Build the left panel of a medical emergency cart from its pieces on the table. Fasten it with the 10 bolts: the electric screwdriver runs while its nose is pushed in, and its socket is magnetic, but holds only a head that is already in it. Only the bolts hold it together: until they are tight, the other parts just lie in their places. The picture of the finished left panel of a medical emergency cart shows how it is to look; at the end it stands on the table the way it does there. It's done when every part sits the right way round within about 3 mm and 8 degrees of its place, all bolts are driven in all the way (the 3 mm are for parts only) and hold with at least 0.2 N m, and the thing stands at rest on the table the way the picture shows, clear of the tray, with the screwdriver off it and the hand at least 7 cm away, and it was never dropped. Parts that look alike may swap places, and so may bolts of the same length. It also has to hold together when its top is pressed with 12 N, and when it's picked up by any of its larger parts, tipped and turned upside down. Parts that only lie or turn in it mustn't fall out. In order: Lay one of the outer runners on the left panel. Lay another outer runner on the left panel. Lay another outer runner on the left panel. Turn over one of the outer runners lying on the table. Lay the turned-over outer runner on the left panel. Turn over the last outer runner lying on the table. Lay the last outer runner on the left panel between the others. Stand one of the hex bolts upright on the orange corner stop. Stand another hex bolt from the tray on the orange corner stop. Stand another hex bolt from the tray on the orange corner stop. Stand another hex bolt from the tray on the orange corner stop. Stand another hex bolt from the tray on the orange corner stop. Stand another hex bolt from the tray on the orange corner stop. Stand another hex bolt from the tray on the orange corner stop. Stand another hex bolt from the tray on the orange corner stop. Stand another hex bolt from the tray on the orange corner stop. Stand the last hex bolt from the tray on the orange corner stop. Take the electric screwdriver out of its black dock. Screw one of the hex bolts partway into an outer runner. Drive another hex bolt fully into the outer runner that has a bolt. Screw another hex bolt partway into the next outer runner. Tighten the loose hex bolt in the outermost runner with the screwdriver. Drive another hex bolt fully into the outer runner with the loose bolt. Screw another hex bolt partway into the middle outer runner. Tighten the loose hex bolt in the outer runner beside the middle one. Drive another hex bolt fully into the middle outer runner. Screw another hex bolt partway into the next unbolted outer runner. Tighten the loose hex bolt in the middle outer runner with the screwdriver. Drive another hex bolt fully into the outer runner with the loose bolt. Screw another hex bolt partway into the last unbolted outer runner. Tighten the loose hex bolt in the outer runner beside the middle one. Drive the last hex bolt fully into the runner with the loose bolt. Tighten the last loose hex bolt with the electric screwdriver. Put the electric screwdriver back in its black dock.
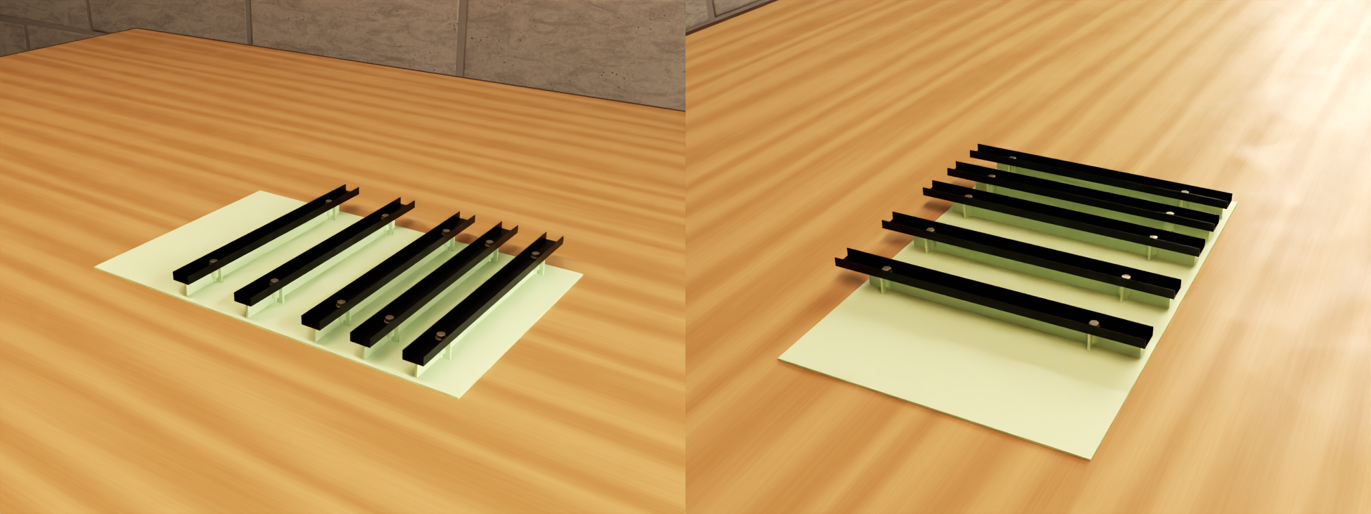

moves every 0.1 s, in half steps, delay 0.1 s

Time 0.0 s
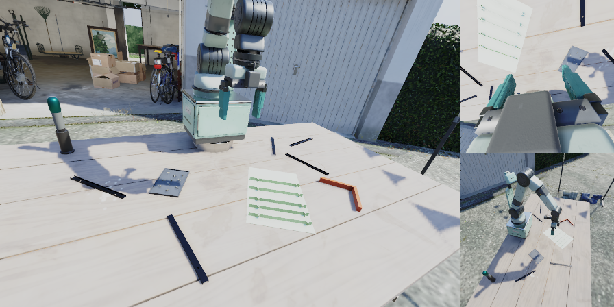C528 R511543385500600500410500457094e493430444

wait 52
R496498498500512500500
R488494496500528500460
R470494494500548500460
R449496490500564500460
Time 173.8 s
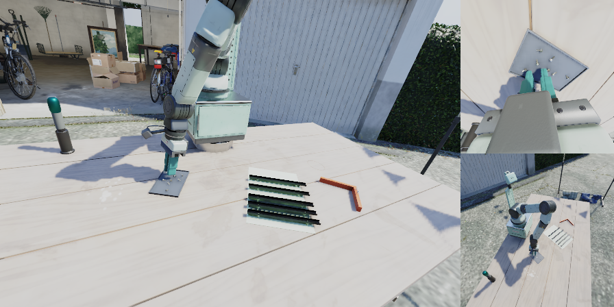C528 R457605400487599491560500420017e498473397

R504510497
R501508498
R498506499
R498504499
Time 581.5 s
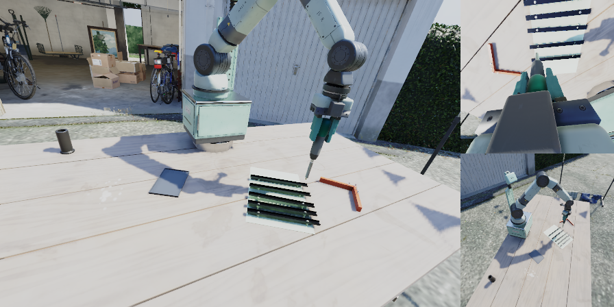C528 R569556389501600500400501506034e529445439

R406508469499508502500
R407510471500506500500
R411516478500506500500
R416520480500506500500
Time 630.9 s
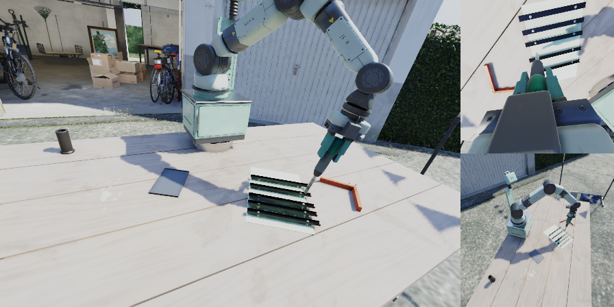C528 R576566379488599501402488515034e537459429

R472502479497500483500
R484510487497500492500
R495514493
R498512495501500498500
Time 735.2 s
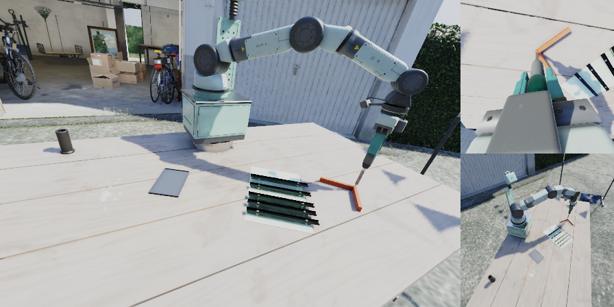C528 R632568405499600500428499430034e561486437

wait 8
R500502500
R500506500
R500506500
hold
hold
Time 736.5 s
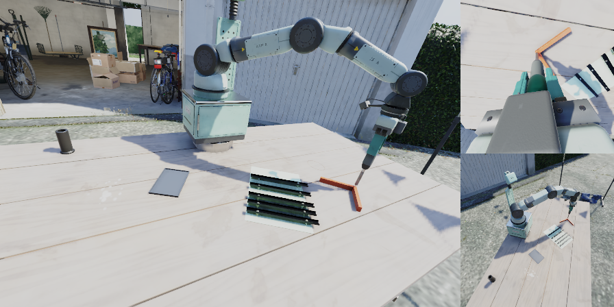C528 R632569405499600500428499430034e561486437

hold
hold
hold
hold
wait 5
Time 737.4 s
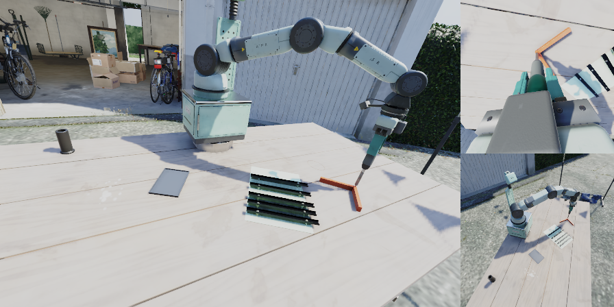C528 R632569405499600500428499430034e561487437

hold
hold
R500496500
R498480499500502500500
R492460498500506500500
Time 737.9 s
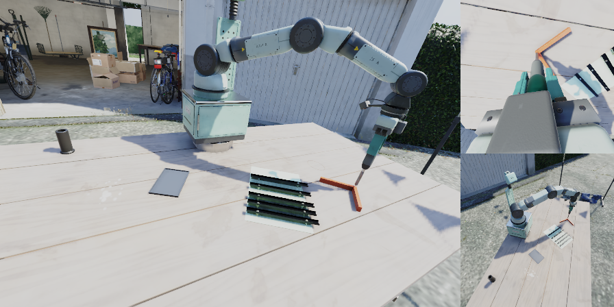C528 R631568405499600500428499430034e561486437

R463452493500522500500
R435454487500538500500
R415464487498540499500
R404476490498536499500
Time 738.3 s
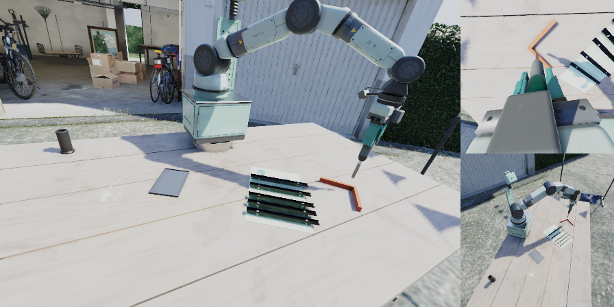C528 R622559403500600500416500446034e555474437

R397486491500534500500
R396492493502530501500
R401494497501526503500
R401494502499526502500
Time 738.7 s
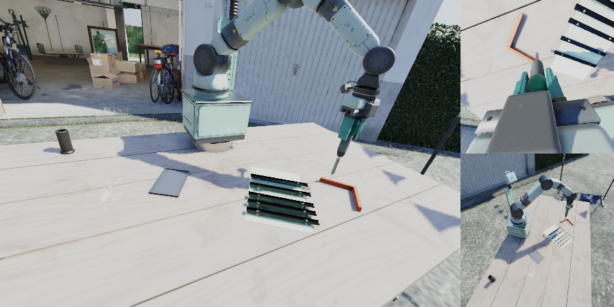C528 R597557402500600500405500470034e540453440

R401498506500526500500
R400502508500526500500
R403502507500524500500
R396500506500524500500
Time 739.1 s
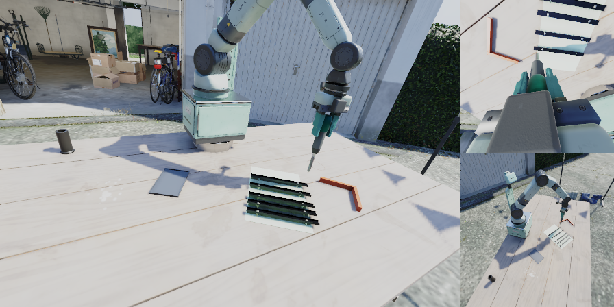C528 R574557404501600499401500490034e528443443

R397502509502524501500
R397506513501524503500
R399510514499524502500
R411516516500522500500
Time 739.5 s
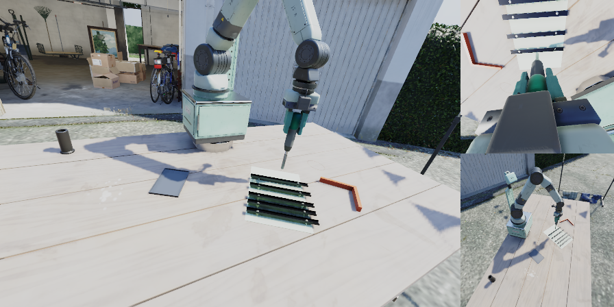C528 R552559406500600499400500508034e518437446

R426522514500516500500
R446526513
R469526509
R487524504
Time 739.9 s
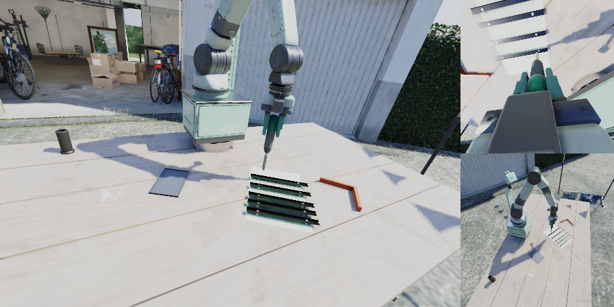C528 R540564409500600499401500515034e515435445

R497518501
R500512500
R501506498
R501504498
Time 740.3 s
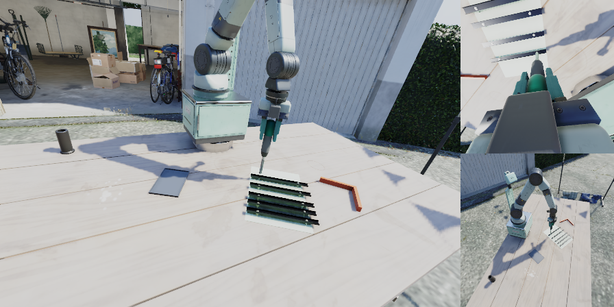C528 R539568409500600499401500515034e517438442

hold
hold
hold
hold
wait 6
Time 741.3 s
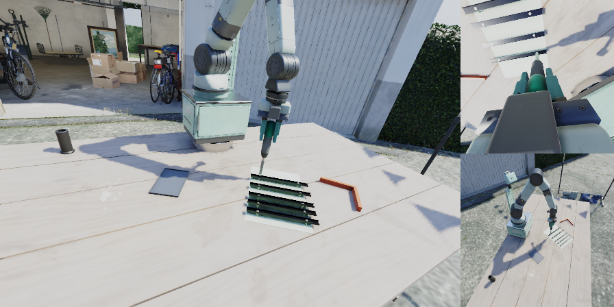C528 R539568409500600499401500515034e517438442

hold
hold
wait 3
R499506502
R499512502498500499500
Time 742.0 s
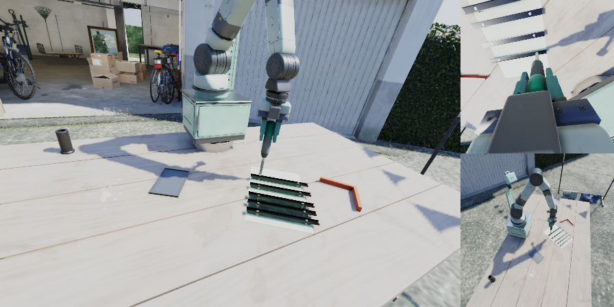C528 R539568409500600499401500515034e517438442

R499512502
hold
hold
R500498500
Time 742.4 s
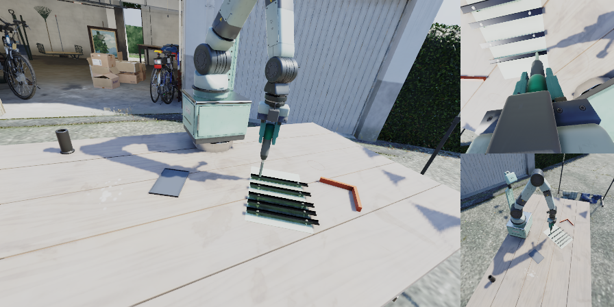C528 R539571409500600498401501515034e518439440

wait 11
R500500500
R500502500
R500502500
hold
R500500500
hold
hold
hold
hold
hold
hold
hold
R500502500
R500506500
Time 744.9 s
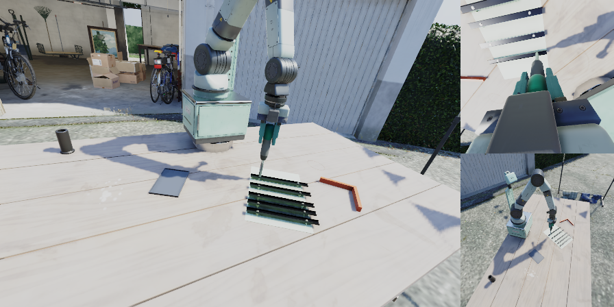C528 R539571409500600498401501515034e518439440

R500508500
R500508500
R500508500
hold
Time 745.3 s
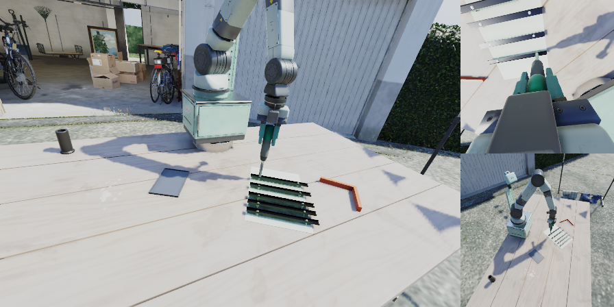C528 R539572409500600498401501515034e519440440

R500506500
hold
hold
hold
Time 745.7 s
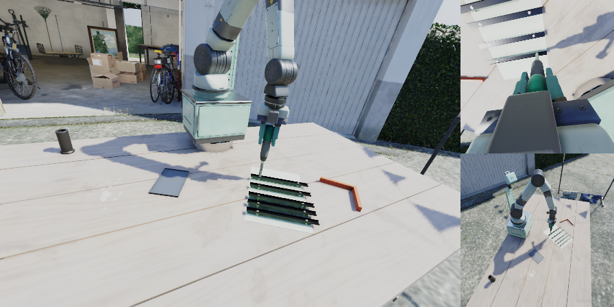C528 R539572409500600498401501515034e519440439

hold
hold
hold
R500506500
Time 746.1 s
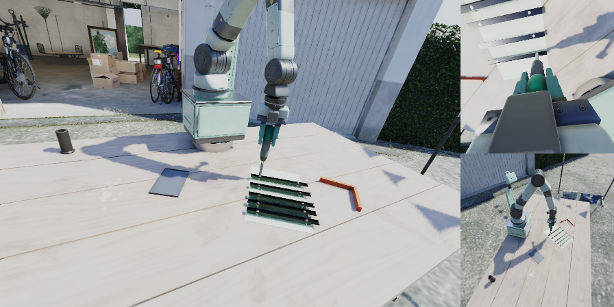C528 R539572409500600498401501515034e519440439

hold
hold
hold
hold
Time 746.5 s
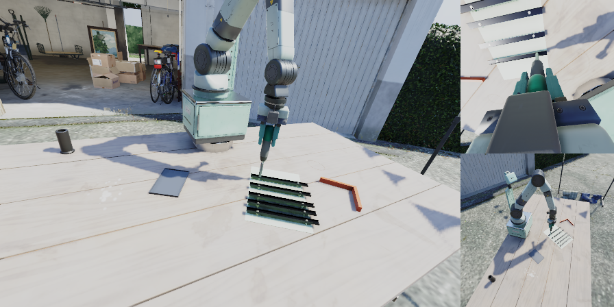C528 R539572409500600498401501515034e519440439

hold
R500506500
hold
R500506500
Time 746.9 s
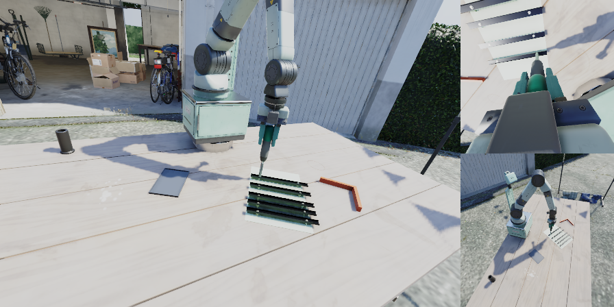C528 R539572409500600498401501515034e519440439

hold
hold
R500506500
hold
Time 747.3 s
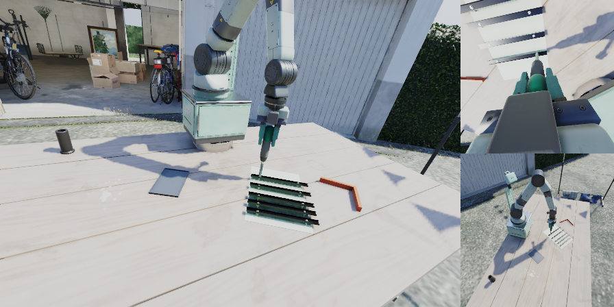C528 R539573409500600498401501515034e519440439

R500508500
hold
hold
hold
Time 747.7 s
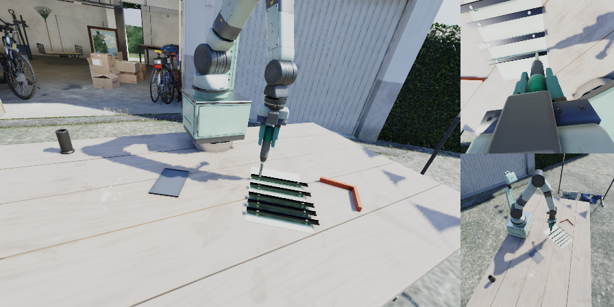C528 R539573409500600498401500515034e519440439

R500508500
hold
hold
hold
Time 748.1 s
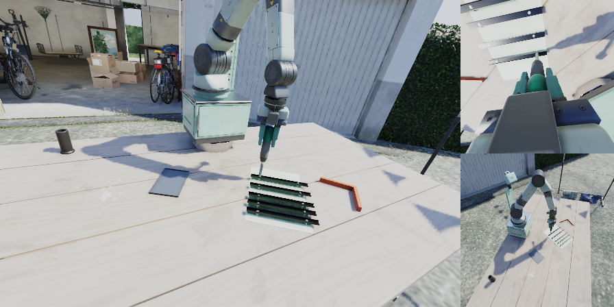C528 R539573409500600498401500515034e519440439

hold
R502506501
hold
hold
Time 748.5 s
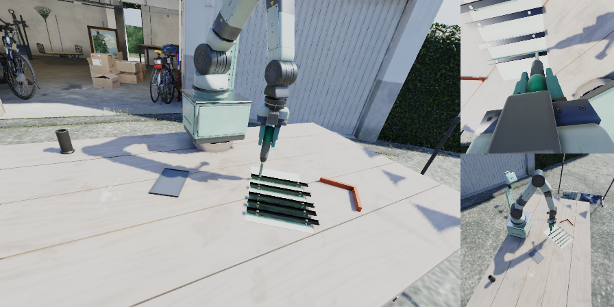C528 R539573409500600498401500515034e520440439

R500506500
hold
hold
hold
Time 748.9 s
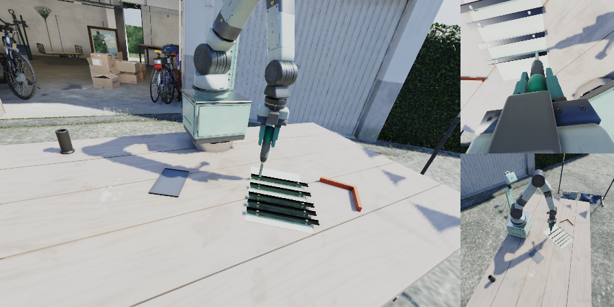C528 R539573409500600498401500515034e520440439

hold
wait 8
R503504499500500500500
R508500497500500504500
R517496497501500512500
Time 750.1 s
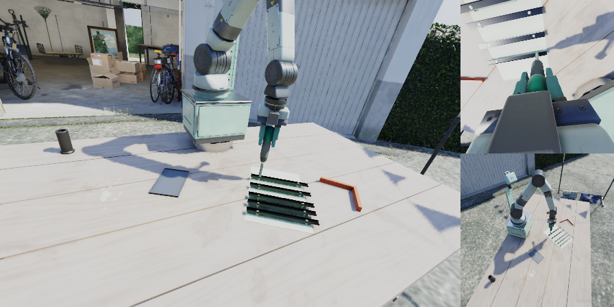C528 R539573409499600499401499515034e521441440

R522500496501500516500
R527504496503500517500
R530504495503500521500
R532506494502500523500
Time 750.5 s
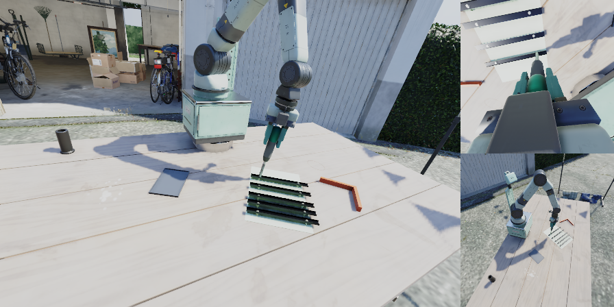C528 R544572408487599501402487515034e529444442

R534508495502500523500
R534510495502500523500
R529510496502498519500
R524510496502498514500
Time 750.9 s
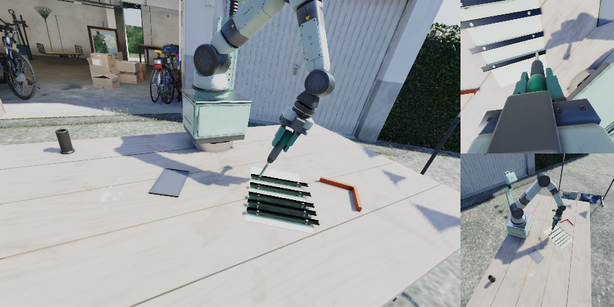C528 R551574407467594504407466515034e542453444

R520508496501500512500
R514506498500500509500
hold
R503498499
